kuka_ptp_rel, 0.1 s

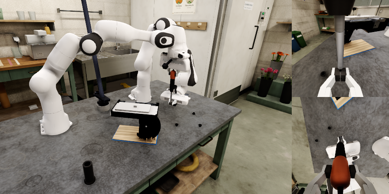R joints 60 40 -1 59 1 81 -39, 443 280 341, -1 0 -100, -99 -13 1, 34. L joints -34 17 14 153 87 77 9, 438 291 128, 34 -93 -16, -94 -34 -1, 2. Camera 1133 -550 649, -69 60 -41, 65 76 2

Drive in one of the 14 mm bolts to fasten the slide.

R: GRIP(24.2)
L: PTP_REL {A1 0.02, A2 0.05, A3 0.00, A4 -0.02, A5 0.01, A6 -0.02, A7 -0.02}
L: GRIP(16.8)
